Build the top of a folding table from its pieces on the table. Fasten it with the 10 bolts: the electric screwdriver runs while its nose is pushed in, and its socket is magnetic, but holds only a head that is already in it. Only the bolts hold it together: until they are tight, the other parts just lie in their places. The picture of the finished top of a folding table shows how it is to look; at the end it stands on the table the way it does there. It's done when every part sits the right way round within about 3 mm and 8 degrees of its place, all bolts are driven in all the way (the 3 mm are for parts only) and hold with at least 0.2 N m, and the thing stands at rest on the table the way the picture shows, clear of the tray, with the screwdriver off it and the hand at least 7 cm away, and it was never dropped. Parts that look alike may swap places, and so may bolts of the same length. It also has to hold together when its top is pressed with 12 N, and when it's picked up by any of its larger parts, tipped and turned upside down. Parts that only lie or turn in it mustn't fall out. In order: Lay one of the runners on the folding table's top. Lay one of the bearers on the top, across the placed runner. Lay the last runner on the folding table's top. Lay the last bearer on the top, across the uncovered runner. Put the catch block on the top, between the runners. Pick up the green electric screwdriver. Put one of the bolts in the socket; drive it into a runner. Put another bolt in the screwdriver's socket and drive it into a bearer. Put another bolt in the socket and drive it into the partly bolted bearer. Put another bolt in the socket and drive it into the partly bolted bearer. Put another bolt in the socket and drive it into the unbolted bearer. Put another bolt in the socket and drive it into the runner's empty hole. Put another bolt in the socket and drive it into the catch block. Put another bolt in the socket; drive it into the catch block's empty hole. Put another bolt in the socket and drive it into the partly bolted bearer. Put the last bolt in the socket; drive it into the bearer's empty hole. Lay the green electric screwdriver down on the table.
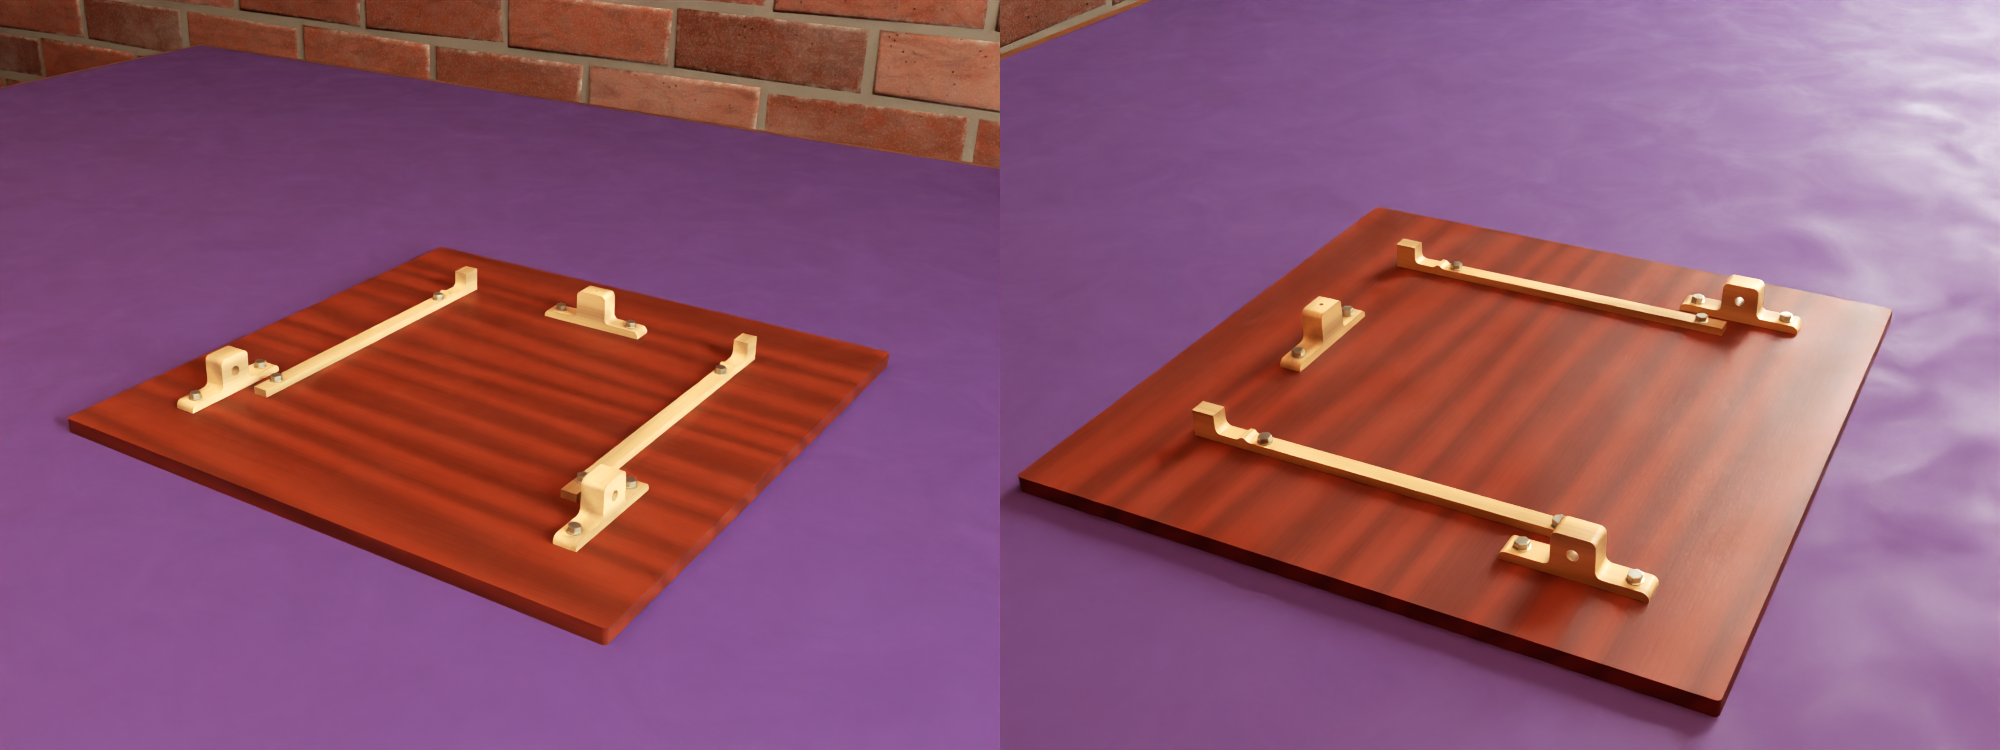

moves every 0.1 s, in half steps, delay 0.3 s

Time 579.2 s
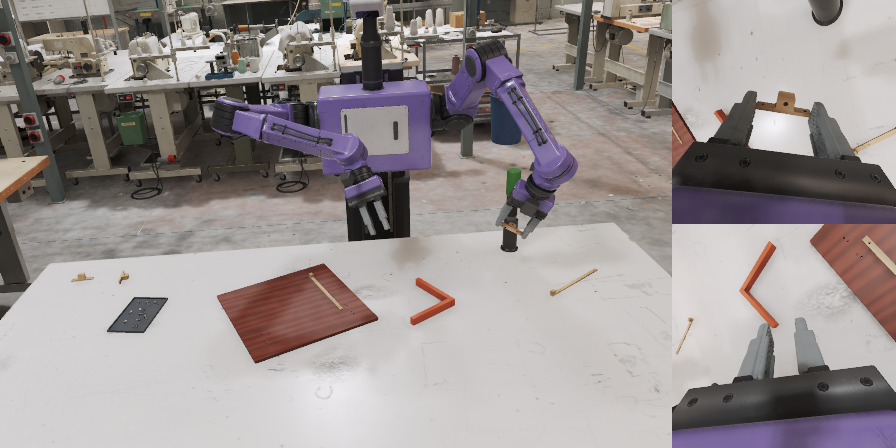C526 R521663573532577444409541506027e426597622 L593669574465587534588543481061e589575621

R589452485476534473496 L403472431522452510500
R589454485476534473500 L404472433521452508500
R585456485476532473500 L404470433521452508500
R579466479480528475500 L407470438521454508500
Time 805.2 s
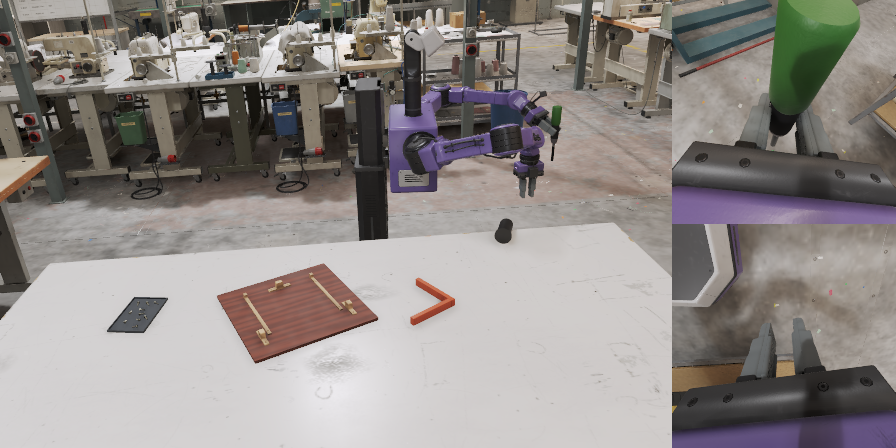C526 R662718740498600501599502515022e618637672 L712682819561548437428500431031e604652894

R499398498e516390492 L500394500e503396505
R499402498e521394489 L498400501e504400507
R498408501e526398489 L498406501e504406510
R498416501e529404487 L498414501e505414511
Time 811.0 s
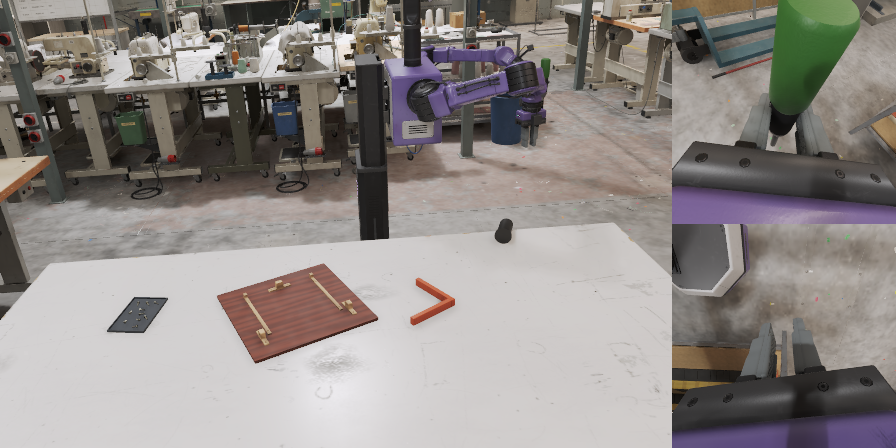C526 R666678763497600500594502534022e634599689 L699643852572548450443501418031e578616904

R496500531502492499500 L468496536500492500500 B500500578
R495498519 L478496521 B500500576
R497498507 L490498506 B500500571
R500498493500500500500 L506496491500500500500 B500500564
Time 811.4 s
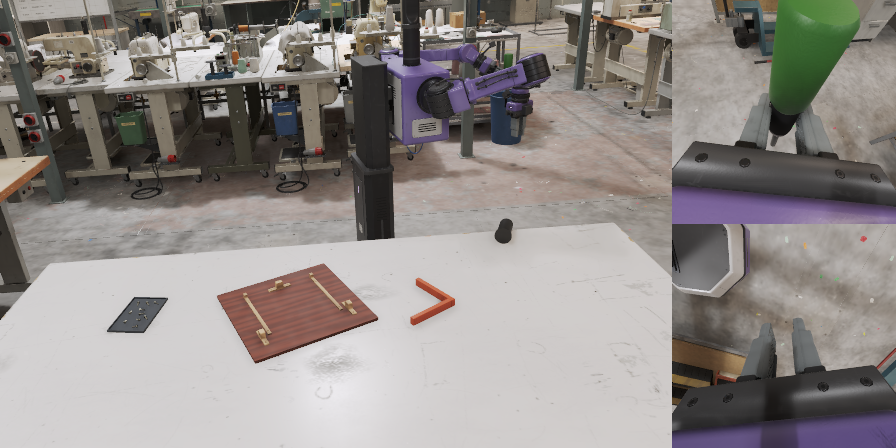C526 R663678797497600499581503559022e651599717 L670643891583548472468500405031e540618907

R506500480500504500500 L522496479500504500500 B500500555
R513500468500508500500 L538496470500508500500 B500500544
R517500459500510500500 L551498461500510500500 B500500531
R523500450500514500500 L563498454502512499500 B500500518
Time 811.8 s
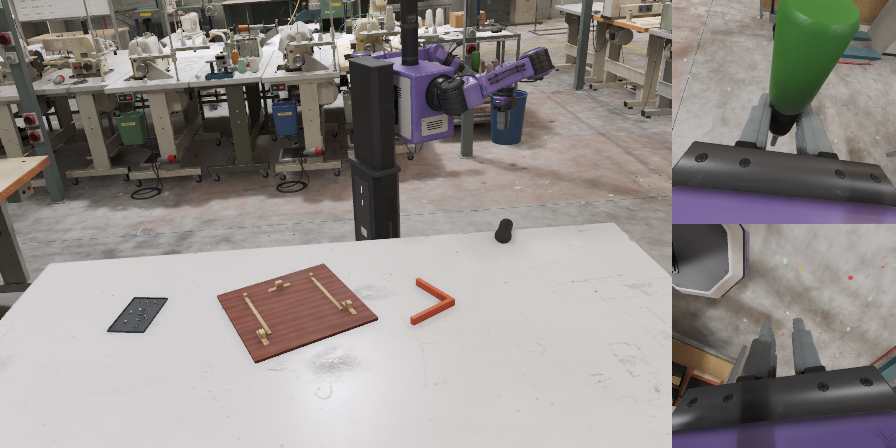C526 R655678820497600499567503574022e659599738 L643642914587548490488500401031e514618903

R525500442500514500500 L573498447502514499500 B499500506
R525500442500514500500 L573498447502514499500 B494500500
R519500451500512500500 L560496453500512500500 B486500499
R509498466 L537494465500508500500 B478500499
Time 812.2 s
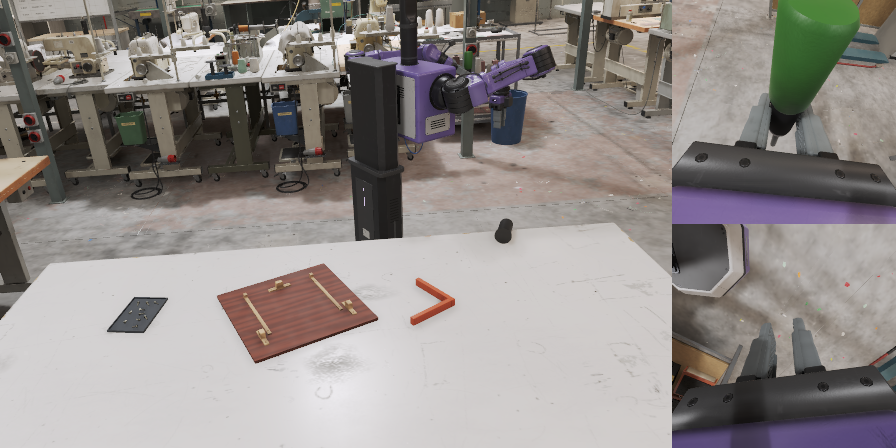C526 R656678819498600499568502574022e662599739 L644643913587548489488500401031e514616903

R501494478501506497500 L515492479 B470500500
L504494491501502497500 B463500500
R499498494500502500500 B456500500
L498496497 B450500500
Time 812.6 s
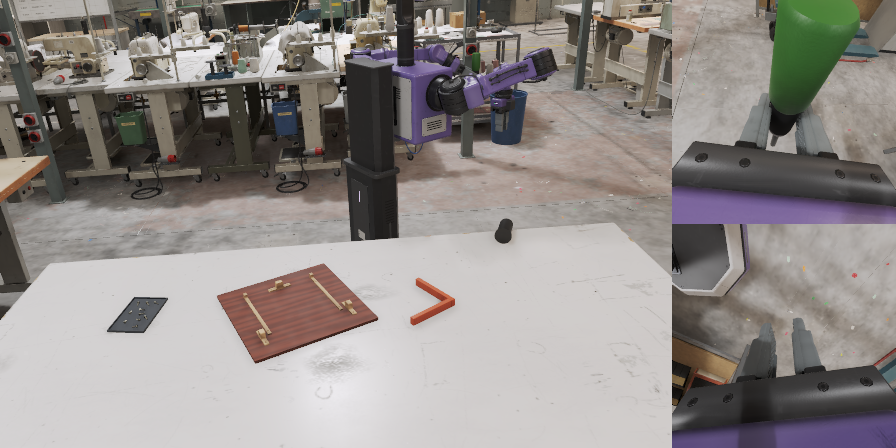C526 R651678808497600499572502570022e655599728 L646643902586549484482500402031e514614901

B444500500
B439500499
B435500499
R499498498 L498496497 B431500500
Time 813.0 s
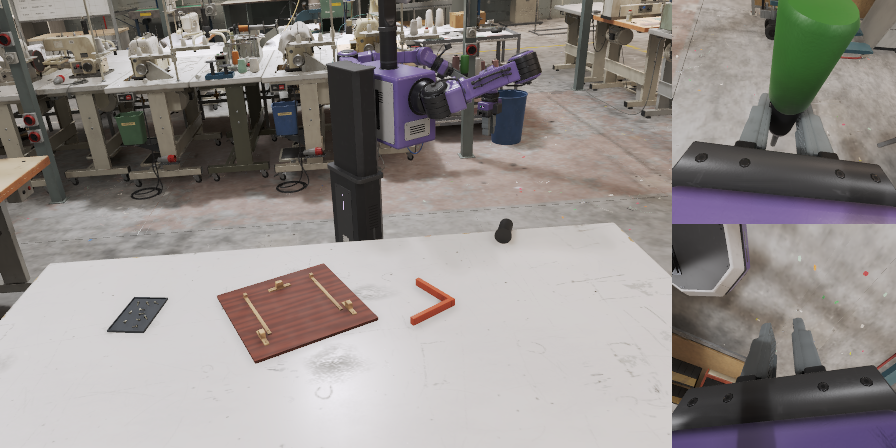C526 R634678797497600499572502569022e638599717 L629643892586548484481500402031e497614890

L499496498 B429500500
B427500500
L497496499 B426500499
B425500500
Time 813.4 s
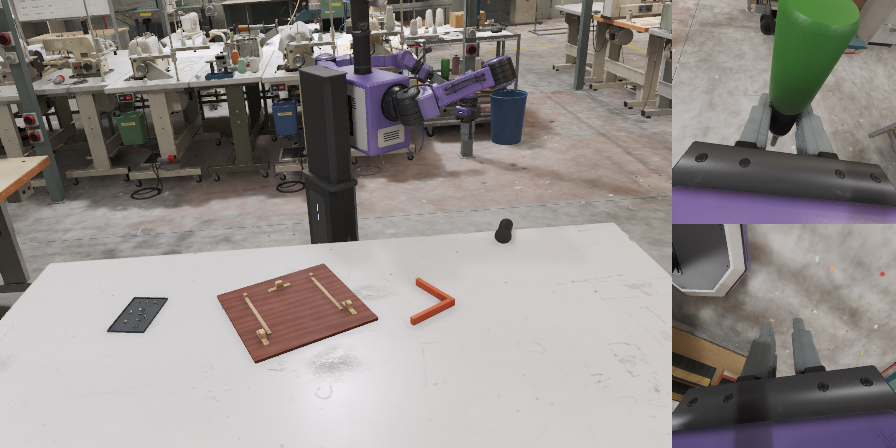C526 R609678783497600499572502569022e613599703 L604643877586548484481501402031e473614876

B426500500
B428500500
B431500499
B435500499
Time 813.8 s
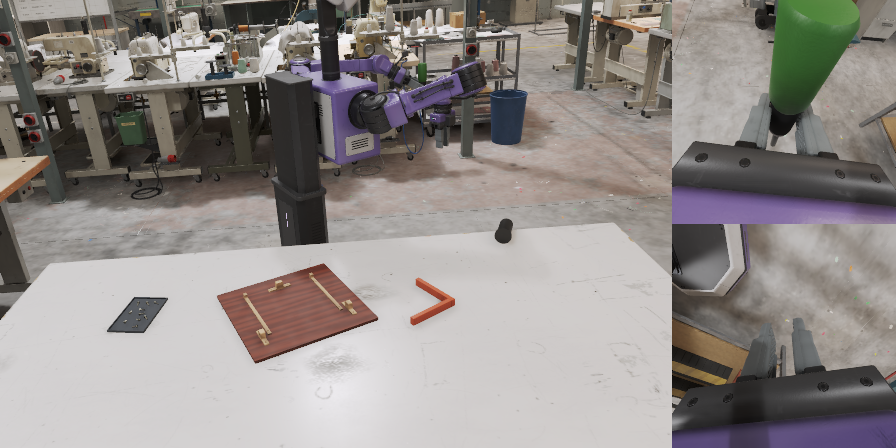C526 R582678767497600499572502569022e586599687 L577642861586548484481501402031e446614860

B439500500
B443500500
B448500500
B455500500
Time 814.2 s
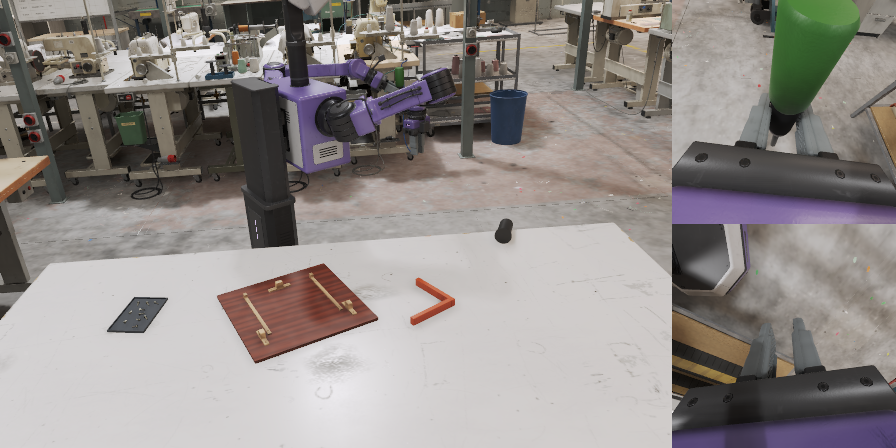C526 R555678751498600499572502569022e562599673 L550642845586548484481501402031e422614846

B462500500
B469500500
B476500500
R501500502 B484500500
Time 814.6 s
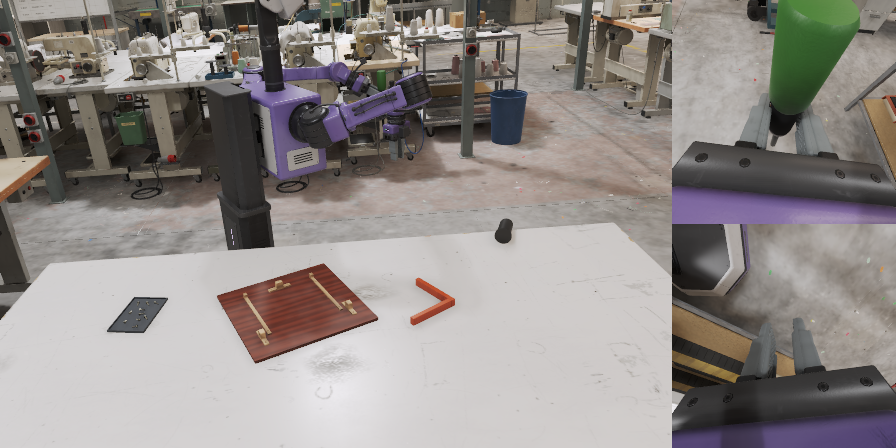C526 R541678742498600499572502569022e545599663 L536642837586548484481501402031e405614836

B492500500
L504500500 B498500498
R503502498500502500500 L508500497498502501500 B501500494
R505500490 L515500491500504500500 B501500487
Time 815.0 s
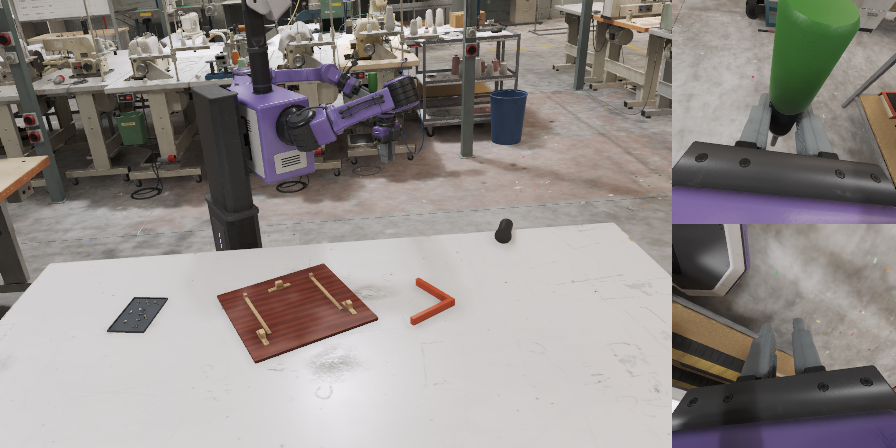C526 R534678739498600499572502569022e539599659 L529642833586548484481501402031e398614833

R506500480500504500500 L521496480500506500500 B500500481
R506498472500506500500 L527496471500506500500 B500500475
R507500470500508500500 L530494469500506500500 B500500469
R509500469500508500500 L532498468500506500500 B500500463
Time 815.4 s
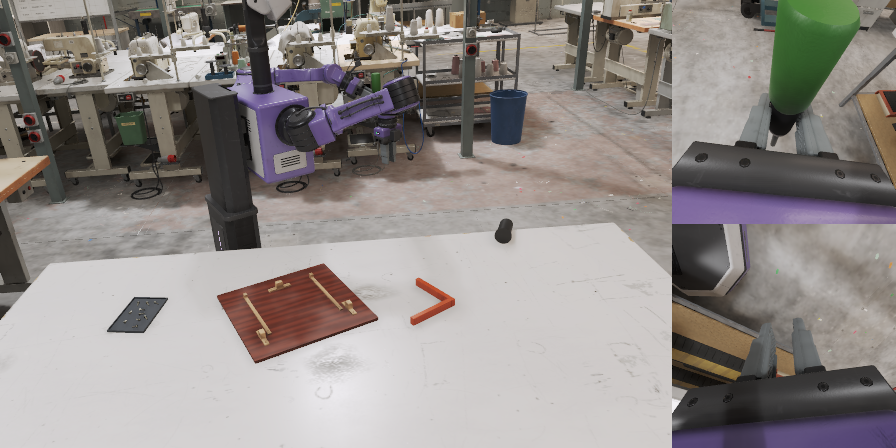C526 R537678735498600499575502566022e538599654 L536643829585548479476500403031e405614834

R507500470500508500500 L532498468502508499500 B500500458
R504498469500508500500 L528496466502508499500 B500500453
R503498470 L526496465501508497500 B500500448
R503500470500506500500 L524496466499506498500 B500500443
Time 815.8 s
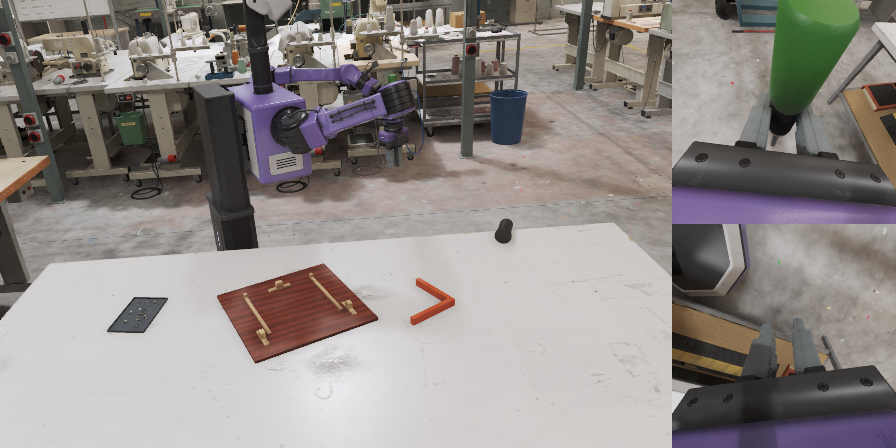C526 R541678715498600500585502552022e532598638 L556643809581548466461500408031e424613834

R501500471500506500500 L521498466500506500500 B500500438
R499500472500506500500 L519498467500506500500 B500500434
R499500475500506500500 L515498467500506500500 B500500430
R497500476500506500500 L512496469 B500500427
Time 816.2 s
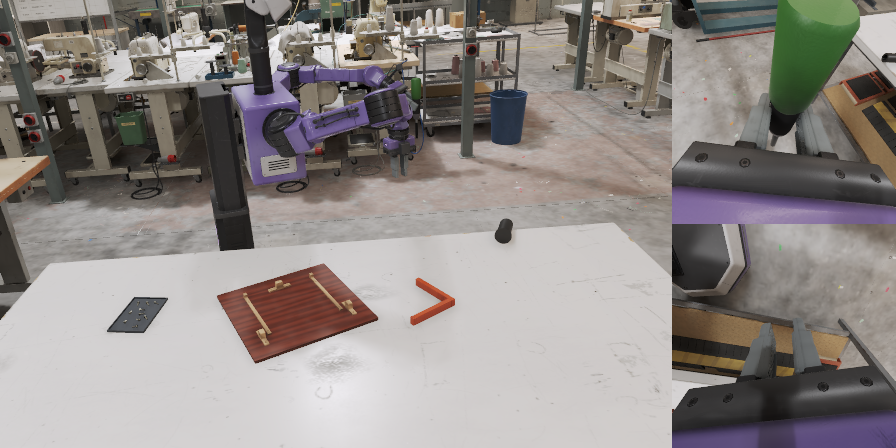C526 R542678694498600500593502537022e519598617 L573643783573548452445500416031e451613831

R496498479500506500500 L508496471500504500500 B500500423
R495498480 L506496472500504500500 B500500420
R494498483500504500500 L505496474500506500500 B500500417
R492500484500504500500 L501496476 B500500416
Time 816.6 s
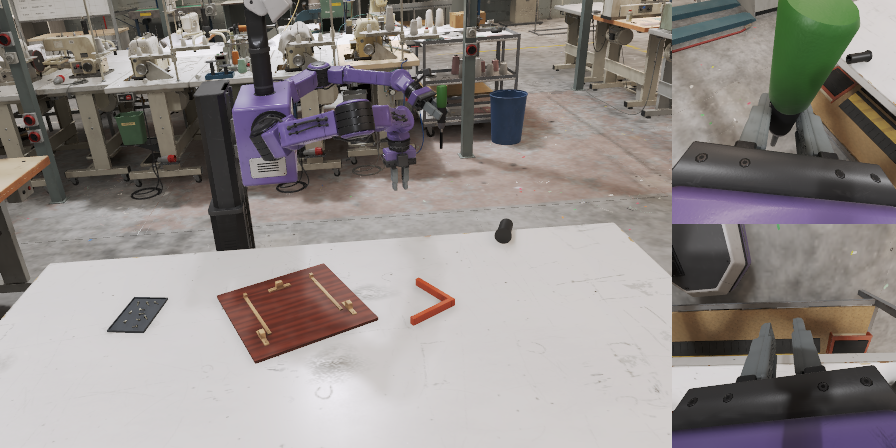C526 R537678665498600501599502513022e498599596 L589643745560548436427500432031e482612820

R492500486 L501496478499504498500 B500500414
R492500491500504500500 L499496484 B500500412
R493498493 L499496487499502498500 B500500411
R494498494 L498496489 B500500411
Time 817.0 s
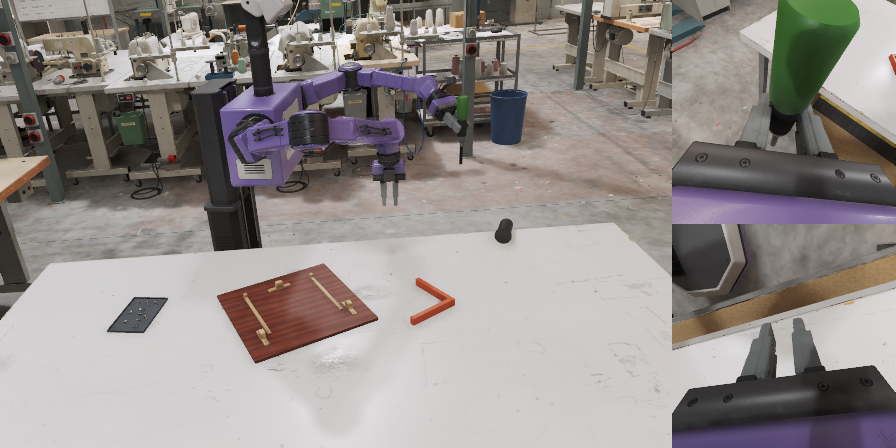C526 R525678636498600502599502486022e468599579 L595643699540549422411500454031e511612799

R495498496 L496498493 B500500411
L495498496 B500500411
B500500412
L498496501 B500500413
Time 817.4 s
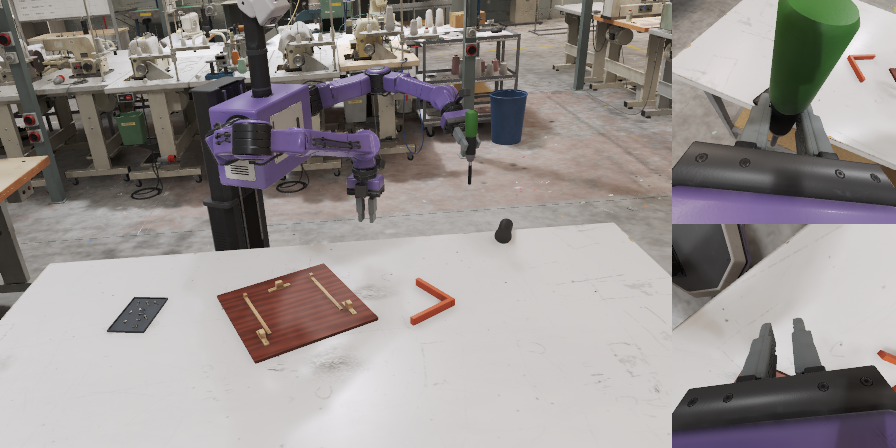C526 R504678611499600502592502460022e435599571 L589643652518548414402500480031e535612772

R499500503 L501496506 B500500415
R502500503 L504496510 B500500417
R506500506500498500500 L506496513500498500500 B500500419
R509498506 L507496515 B500500422
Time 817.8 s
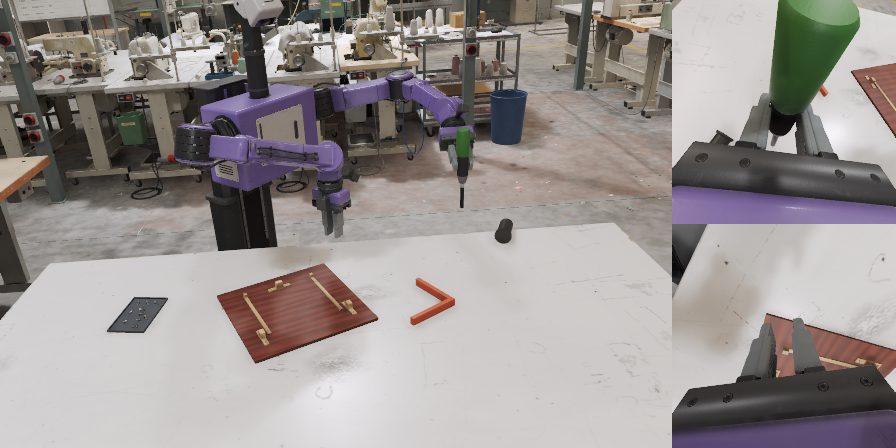C526 R479678594499600503579502438022e402599572 L572643612496548413400500505031e550612741

R510498505498496501500 L508496516500496500500 B500500425
R512498504 L512498519 B500500429
R515500505500496500500 L514498519498496501500 B500500433
R518500506500496500500 L520498521498496501500 B500500437
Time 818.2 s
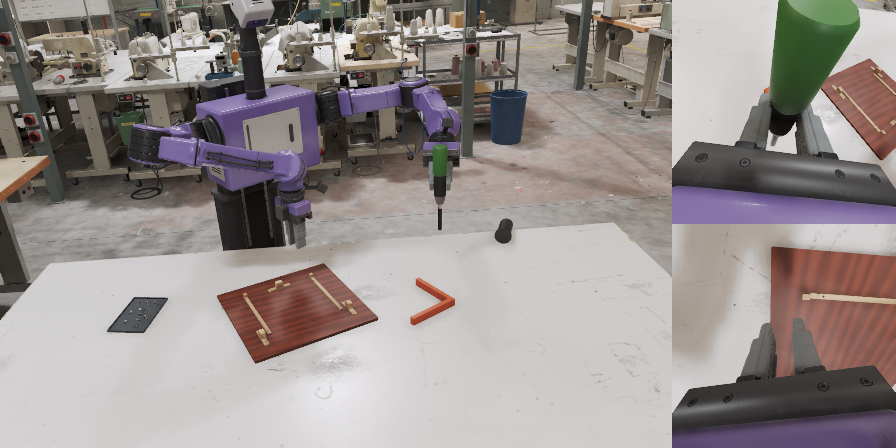C526 R455678584500600503563502423022e375599580 L549643582477548416404500527031e556612713

R520500506499494498500 L521498522500494500500 B500500442
R522498505 L524496523 B500500447
R524498504499494498500 L526496524500494500500 B500500452
R524498504500494500500 L528496523500494500500 B500500456
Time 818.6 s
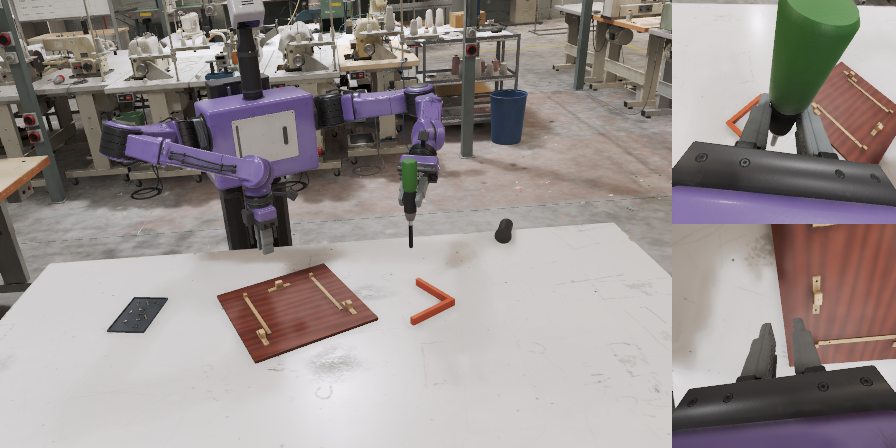C526 R436678581500600503550502413022e357598591 L529643563463548420409500542031e557613691

R525500503500494500500 L531498523498494501500 B500500462
R525500503500494500500 L533498522500494500500 B500500468
R527500502500494500500 L536498524500494500500 B500500474
R529498501500492500500 L536498524500492500500 B500500479
